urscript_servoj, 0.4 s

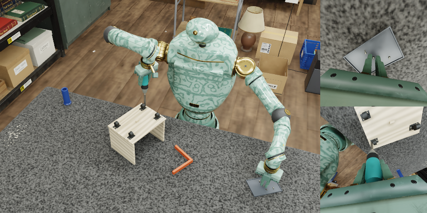R joints 146 44 -103 114 -106 137 -44, 393 -227 1099, -11 -20 -97, 87 -50 0, 37. L joints 59 50 -37 71 99 -117 33, 560 462 779, 0 0 -100, 23 97 0, 11. Torso joints 228. Base. Camera 1602 268 2087, -71 -24 -66, -33 94 2
servoj([2.5412, 0.7745, -1.7992, 1.9925, -1.8460, 2.3884, -0.7692]) # right
rq_move(170) # right
servoj([1.0328, 0.8792, -0.6532, 1.2458, 1.7263, -2.0400, 0.5694]) # left
rq_move(229) # left
set_torso([0.228])
set_base([0.000, 0.000, 0.0000])

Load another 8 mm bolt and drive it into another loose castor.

servoj([2.5473, 0.7828, -1.8077, 1.9909, -1.8508, 2.3918, -0.7824]) # right
rq_move(255) # right
servoj([1.0281, 0.8786, -0.6529, 1.2429, 1.7233, -2.0335, 0.5689]) # left
rq_move(238) # left
set_base([0.000, 0.000, -0.0001])
